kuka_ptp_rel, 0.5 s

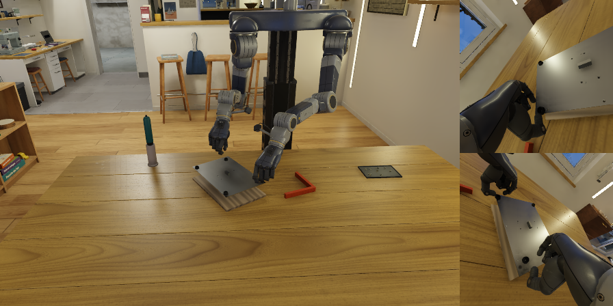R joints -20 -19 38 119 8 -64 5, 376 -323 88, 4 -2 -100, 95 -31 4, 14, tips 17 26 106, 17 68 107, 7 43 74, -10 40 66, -21 39 60. L joints -28 47 -23 41 13 -46 6, 574 -181 63, 5 -3 -100, -78 63 -6, 14, tips 17 -26 106, 17 -68 108, 7 -44 74, -10 -40 66, -21 -39 59. Torso joints 620. Base. Camera 1568 -333 677, -90 3 -44, 4 100 -2

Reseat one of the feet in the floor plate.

R: PTP_REL {A1 0.01, A2 0.04, A3 0.07, A4 -0.05, A5 0.06, A6 -0.01, A7 -0.08}
R: GRIP(14.1)
L: PTP_REL {A1 1.90, A2 -0.70, A3 0.23, A4 6.06, A5 0.20, A6 -5.17, A7 -0.88}
L: GRIP(14.7)
